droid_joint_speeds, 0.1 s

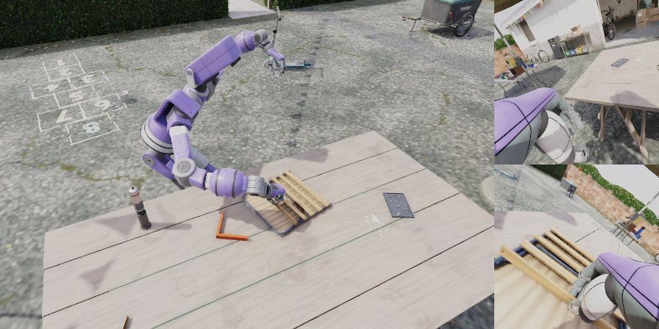R joints 86 63 -49 74 106 -64 -56, 577 -358 43, 6 7 -100, 60 79 10, 0, tips 17 42 123, 24 58 125, 7 57 124, -10 43 56. L joints 97 101 -33 111 109 -72 16, 430 390 312, 7 -23 -97, -99 8 -9, 24, tips 15 -27 124, 24 -66 125, 7 -67 125, -10 -40 66. Torso joints 309. Base. Camera 715 -1304 1063, -20 74 -64, 97 26 -1

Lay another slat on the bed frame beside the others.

[-0.02, -0.02, 0.00, -0.03, 0.00, 0.01, -0.03, 1.00, 0.000, 0.000, 0.000, 0.000, 0.000, 0.000, 0.000, 0.000, 0.000, 0.000, 0.000, 0.000, 0.00, 0.00, 0.00, 0.00, 0.00, 0.00, 0.00, 0.75, 0.000, 0.000, 0.000, 0.000, 0.000, 0.000, 0.000, 0.000, 0.000, 0.000, 0.000, 0.000, 0.000, 0.000, 0.000, 0.00]
